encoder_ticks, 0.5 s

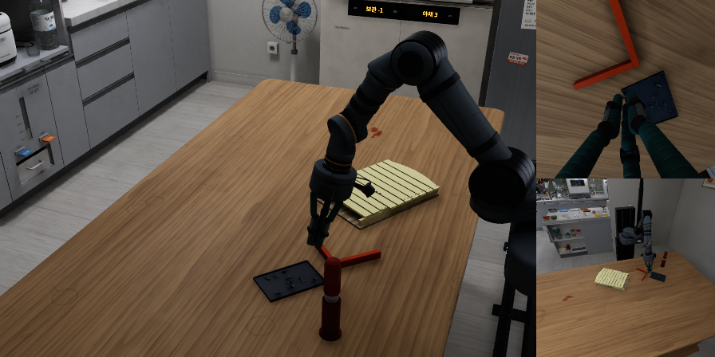R joints -32 42 35 116 18 26 -103, 582 62 70, 19 13 -97, -89 44 -11, 10. Torso joints 710. Base. Camera 192 1249 945, 34 -80 -49, -92 -39 -2
1687,2521,2444,3362,2254,2339,877,10,710,0,0,2048

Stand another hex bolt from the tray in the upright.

1772,2558,2445,3334,2091,2385,1123,9,710,0,0,2048
